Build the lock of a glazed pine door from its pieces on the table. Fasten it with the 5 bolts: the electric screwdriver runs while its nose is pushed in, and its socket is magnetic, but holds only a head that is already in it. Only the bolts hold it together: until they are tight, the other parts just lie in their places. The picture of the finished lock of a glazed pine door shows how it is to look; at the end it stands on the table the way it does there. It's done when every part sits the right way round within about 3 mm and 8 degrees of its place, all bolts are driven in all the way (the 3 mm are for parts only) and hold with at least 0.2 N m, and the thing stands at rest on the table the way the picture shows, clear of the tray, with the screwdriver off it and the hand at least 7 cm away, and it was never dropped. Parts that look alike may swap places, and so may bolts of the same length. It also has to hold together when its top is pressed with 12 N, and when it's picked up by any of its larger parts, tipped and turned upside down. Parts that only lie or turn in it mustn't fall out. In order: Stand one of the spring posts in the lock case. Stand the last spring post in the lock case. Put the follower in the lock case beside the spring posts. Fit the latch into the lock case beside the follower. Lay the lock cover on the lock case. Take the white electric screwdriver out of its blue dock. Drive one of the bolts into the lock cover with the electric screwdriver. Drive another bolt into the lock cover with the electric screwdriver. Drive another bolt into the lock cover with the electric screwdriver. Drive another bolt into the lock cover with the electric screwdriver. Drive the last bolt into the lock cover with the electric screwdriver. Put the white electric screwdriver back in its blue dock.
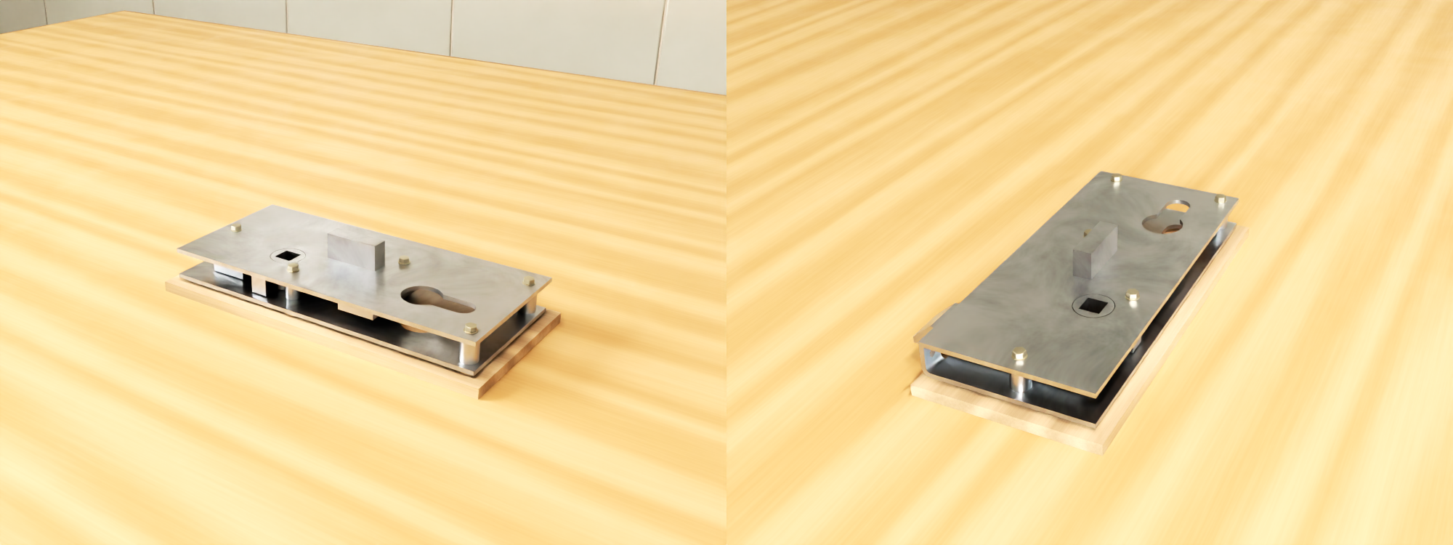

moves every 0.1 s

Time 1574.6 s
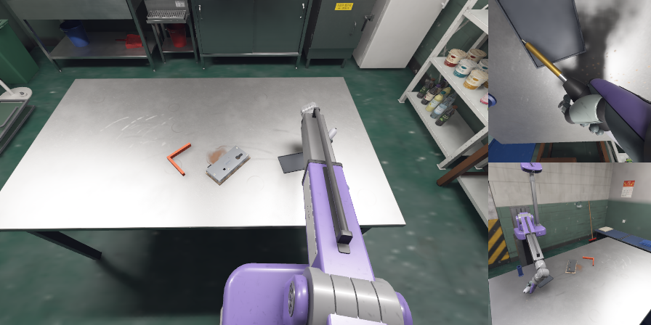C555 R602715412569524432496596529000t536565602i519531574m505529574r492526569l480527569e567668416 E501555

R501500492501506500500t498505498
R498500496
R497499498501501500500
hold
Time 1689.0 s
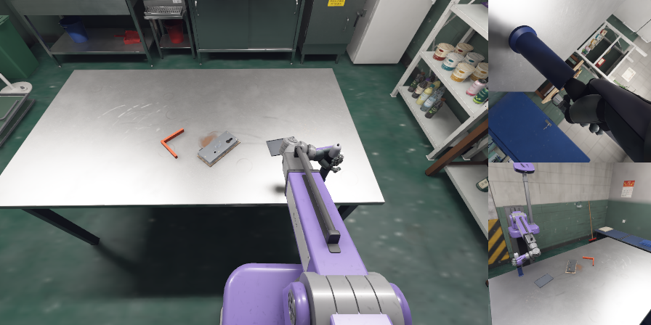C554 R599685375571511430567522571000t536565602i519531574m505529574r492526569l480527569e546660366 E501555

R500504499
R500504499t498505496
hold
R500502499
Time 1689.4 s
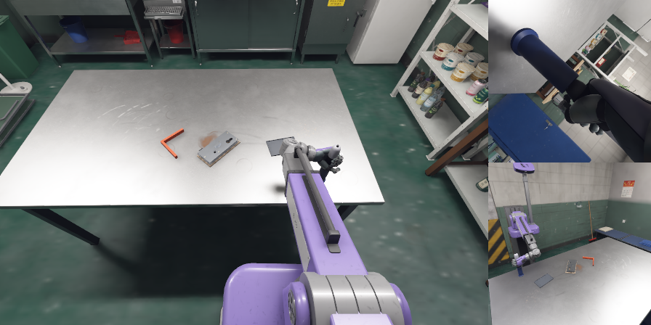C554 R599687375570511430567521571000t536566601i519531574m505529574r492526569l480527569e546661367 E501555

R500501499500500500500
Rt498504498
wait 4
Rt498503498
hold
Rt498500501i500500501r500500499l501501499
Rt499493506i500501513m500501505r500500501
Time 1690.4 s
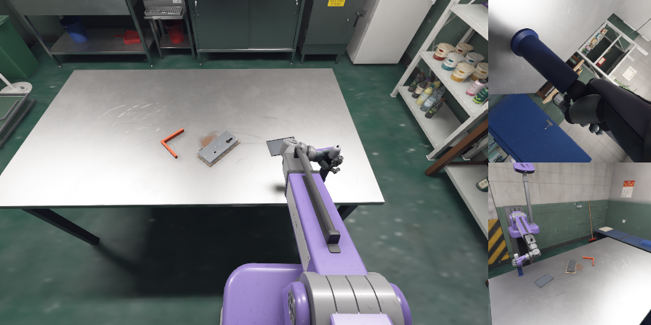C554 R600687375570511430568521571000t536565601i519532574m505529574r492526569l480527569e546661367 E501555

Rt499475516i502518536m500510523r499501514l501501502
Rt487448521i503546545m499534543r497520539l498512521
Rt486441515i504566533m499560542r495553549l493538533
Rt485456506i500551512m499558526r497575534l491561526
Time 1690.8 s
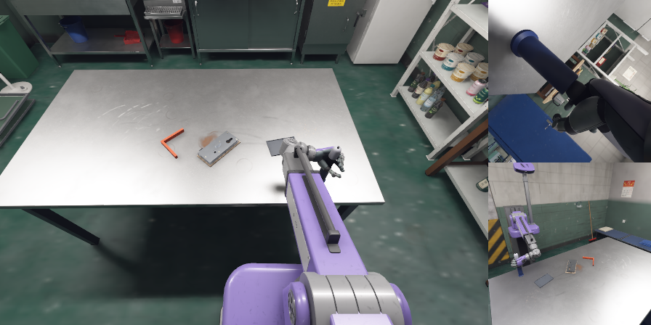C554 R599687375570512429568521571030t527520624i522572621m505558616r489544609l477540592e546661367 E501555

Rt489470498i499532498m499544507r498554513l495561507
Rt492485498r501527499
Rm500512499r500512497l501514495
Rl500505497
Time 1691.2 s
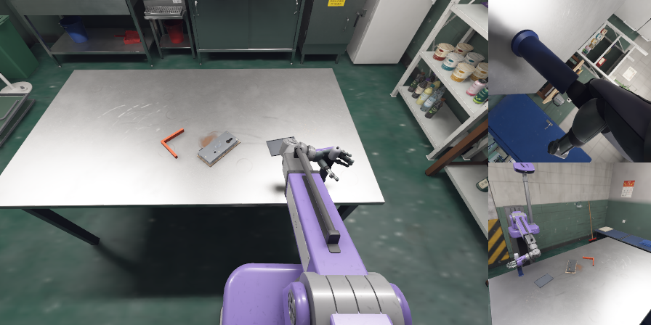C554 R599687375570512430567521571093t516491622i521603619m504602623r487600621l472599600e546661367 E501555

Rr500506498
hold
Rm500499500r501500500
R500500499r500499500
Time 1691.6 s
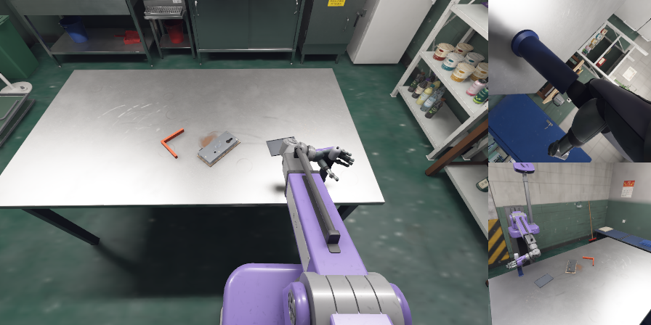C554 R599687375570512430567521571093t515490622i521603619m504605623r488605619l471601598e546661367 E501555

R499500500m500500499r500501500
R497499502m500501500r500501500
R495499505m500501500
R491498508
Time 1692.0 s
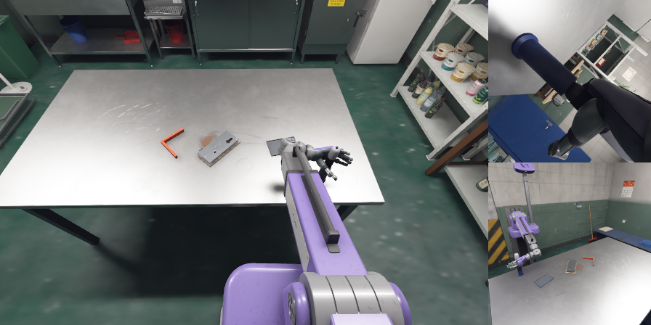C554 R598687376570511430567521571093t515490622i521603619m504605623r488606619l471601598e545661368 E501555

R486497512
R481496517
R477496521
R475497525
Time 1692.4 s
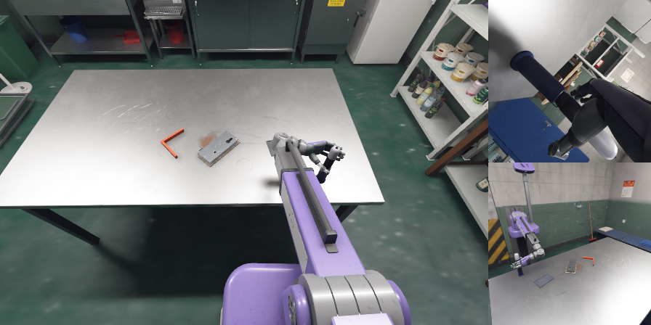C554 R590686383570511430567522571093t515490622i521603619m504605623r488606619l471601598e539661373 E501555

R475497526
R478497524
R480496520
R485497515
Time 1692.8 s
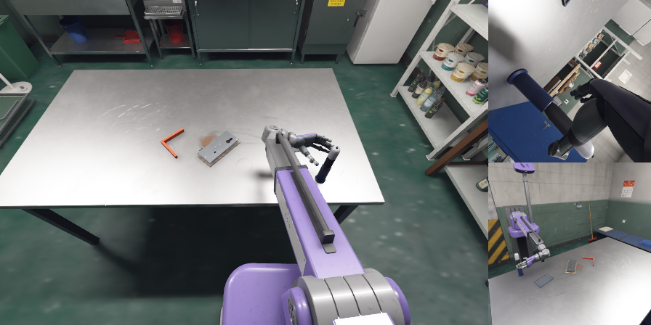C554 R582685392570511430567522571093t515490622i521603619m504605623r488606619l471601598e532661382 E501555

R490498511
R495499506
hold
hold
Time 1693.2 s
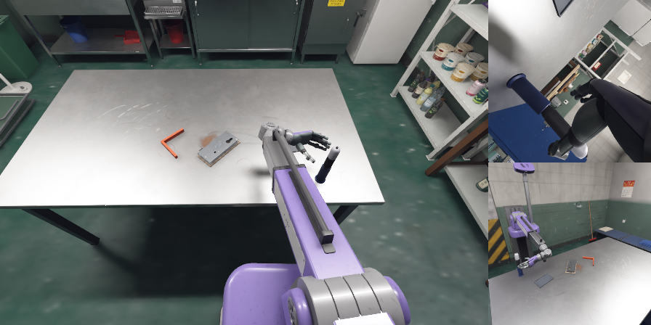C554 R580685394570511430567522571093t515490622i521603619m504605623r488606619l471601598e529660386 E501555

hold
hold
hold
hold
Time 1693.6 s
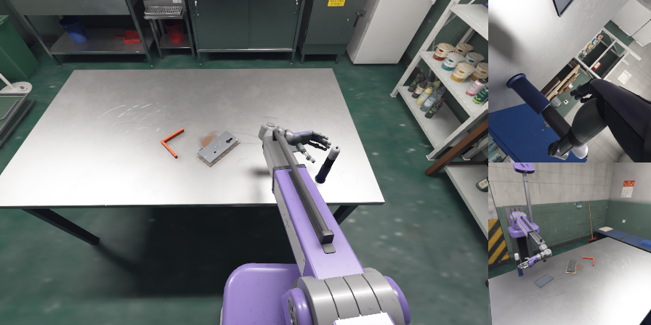C554 R580685394570511430567522571093t515490622i521603619m504605623r488606619l471601598e529660386 E501555

hold
hold
hold
hold
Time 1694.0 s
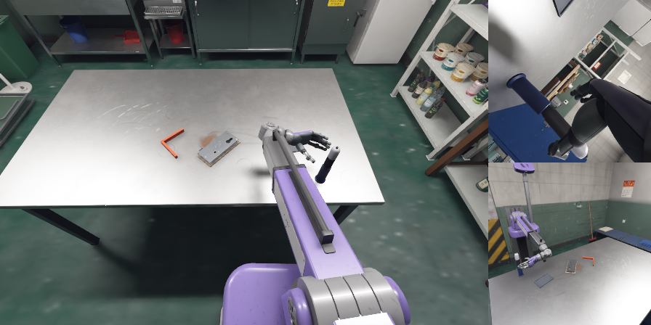C554 R580685394570511430567522571093t515490622i521603619m504605623r488606619l471601598e529660386 E501555

done
